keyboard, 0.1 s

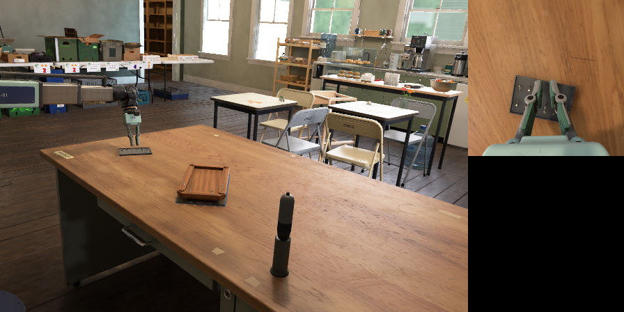R -425 519 1726, 21 92 -34, -84 -1 -54, 13. Base. Camera 578, 2 31 95, 100 -6 0

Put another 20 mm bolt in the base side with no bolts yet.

> a2 f5 w13 k4 e3 l2
